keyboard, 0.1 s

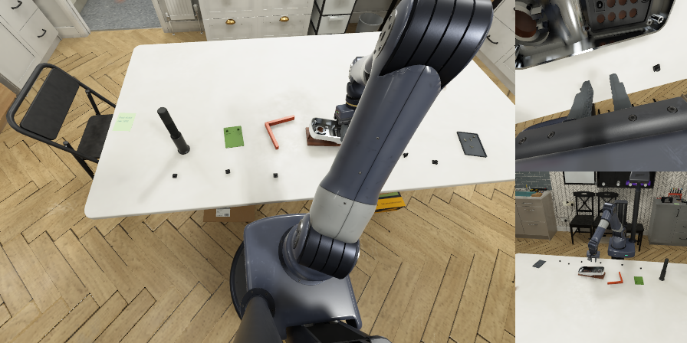R 319 580 441, 10 94 -32, 99 -6 14, 28. Base. Camera 676, 0 88 47, 100 0 0

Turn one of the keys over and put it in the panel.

> d19 f4 s8 k3 q2 l1 z2
